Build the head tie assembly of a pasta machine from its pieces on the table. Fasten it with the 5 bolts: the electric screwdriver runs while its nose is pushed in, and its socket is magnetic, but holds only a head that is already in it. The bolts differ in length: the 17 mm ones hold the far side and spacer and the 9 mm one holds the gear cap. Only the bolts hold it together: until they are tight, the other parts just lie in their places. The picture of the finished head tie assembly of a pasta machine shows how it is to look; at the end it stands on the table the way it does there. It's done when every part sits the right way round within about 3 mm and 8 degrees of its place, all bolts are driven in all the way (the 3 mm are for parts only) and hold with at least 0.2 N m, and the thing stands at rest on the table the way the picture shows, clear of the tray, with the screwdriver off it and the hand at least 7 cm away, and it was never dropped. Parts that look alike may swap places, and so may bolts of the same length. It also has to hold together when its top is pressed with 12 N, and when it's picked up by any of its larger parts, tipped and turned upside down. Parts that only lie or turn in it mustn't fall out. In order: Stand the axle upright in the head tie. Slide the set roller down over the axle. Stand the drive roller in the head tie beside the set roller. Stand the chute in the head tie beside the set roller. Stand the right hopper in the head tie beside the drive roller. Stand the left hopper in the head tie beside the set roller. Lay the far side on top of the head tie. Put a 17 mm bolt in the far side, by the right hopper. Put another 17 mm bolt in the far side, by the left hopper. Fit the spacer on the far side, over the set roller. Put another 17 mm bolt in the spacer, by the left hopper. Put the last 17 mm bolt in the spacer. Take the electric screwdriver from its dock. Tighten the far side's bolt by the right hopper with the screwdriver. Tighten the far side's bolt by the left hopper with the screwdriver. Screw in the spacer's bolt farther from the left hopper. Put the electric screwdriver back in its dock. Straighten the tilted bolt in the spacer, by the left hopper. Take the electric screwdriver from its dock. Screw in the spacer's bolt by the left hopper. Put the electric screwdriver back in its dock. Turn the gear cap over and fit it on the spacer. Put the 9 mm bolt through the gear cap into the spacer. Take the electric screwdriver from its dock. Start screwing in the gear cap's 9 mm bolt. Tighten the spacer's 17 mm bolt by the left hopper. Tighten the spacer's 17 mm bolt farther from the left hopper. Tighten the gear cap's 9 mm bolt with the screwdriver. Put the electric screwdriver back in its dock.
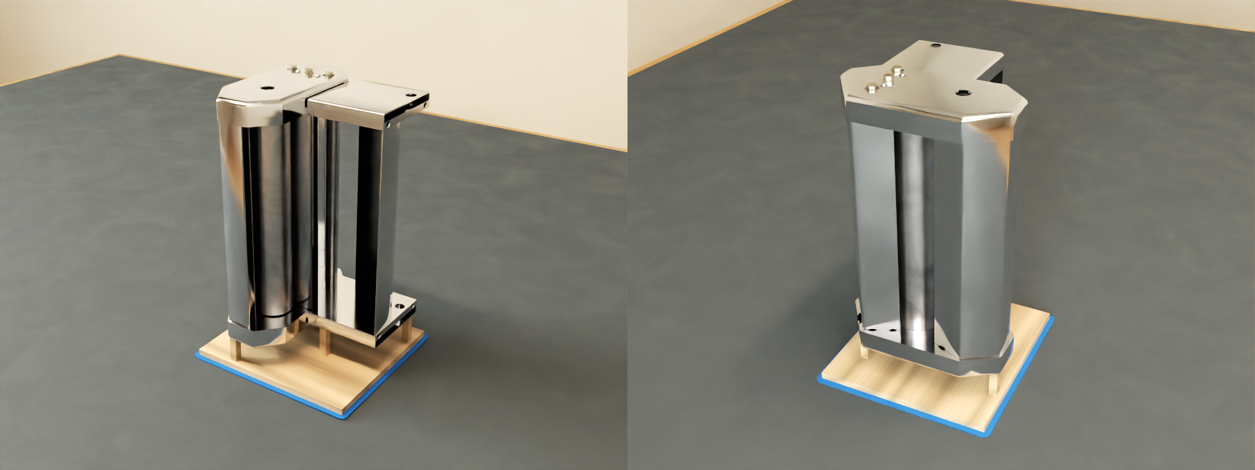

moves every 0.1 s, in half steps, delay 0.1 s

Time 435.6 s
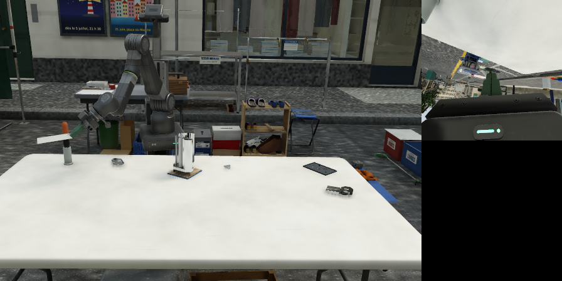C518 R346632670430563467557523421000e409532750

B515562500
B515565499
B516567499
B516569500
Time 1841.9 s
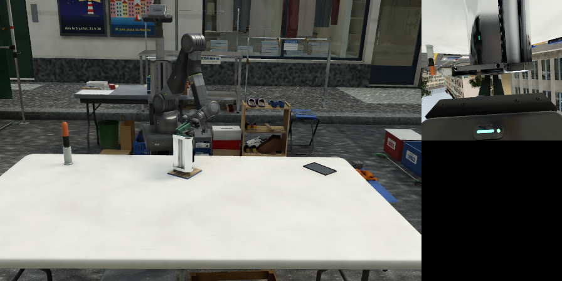C518 R464631697431534436568500427006e479530765

R500502498
R502500500
R500500502
hold
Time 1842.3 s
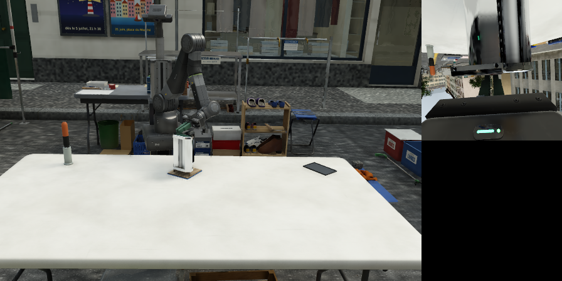C518 R464631697431534436568501427006e479531765

R498502502
R496500502
R496500500
hold
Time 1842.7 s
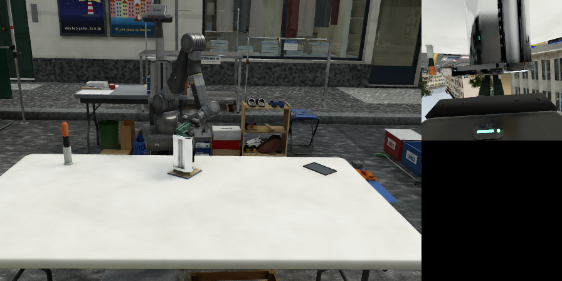C518 R464631697431534436568500427006e479530765

R500502498
hold
R502500502
R502500504
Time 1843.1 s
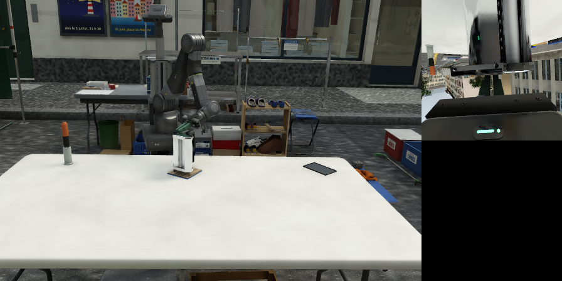C518 R464631697431534436568501427006e479531765

R500500504
R496500504
R494502502
R496500500
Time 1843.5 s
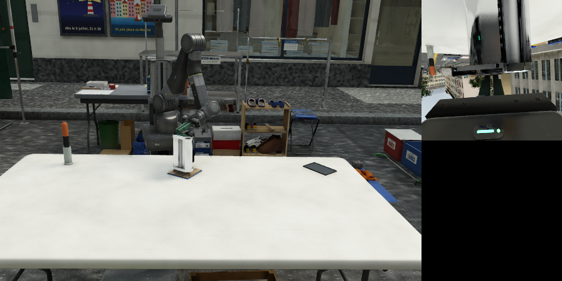C518 R464631697431534436568500427006e479530766

R496500498
R500500496
R502500498
R504500502
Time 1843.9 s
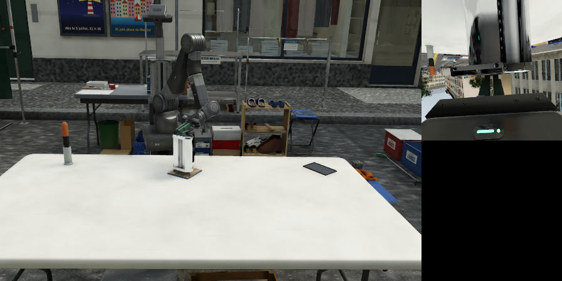C518 R464631697431534436568501427006e479531765

R502502504
R500500506
R498500504
R498500500
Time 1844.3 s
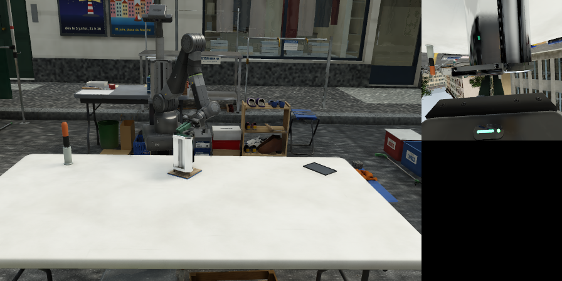C518 R464631697431534436568500427006e479531765

hold
R500500498
hold
hold
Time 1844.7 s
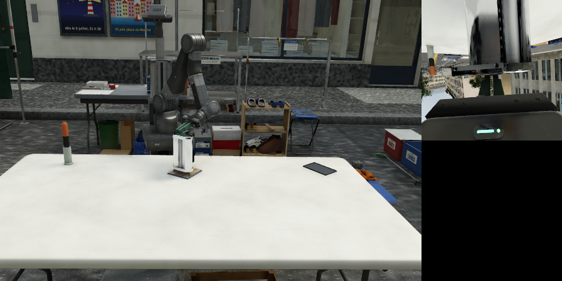C518 R464631697431534436568501427006e479530765

hold
hold
hold
hold
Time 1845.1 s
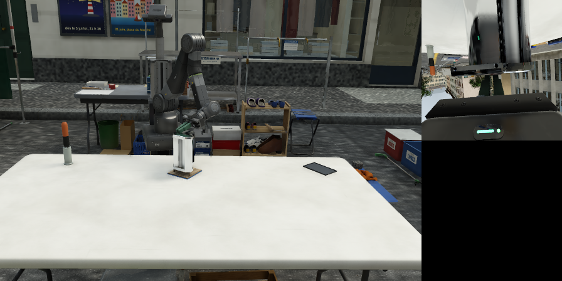C518 R464631697431534436568501427006e479531765

hold
hold
hold
hold
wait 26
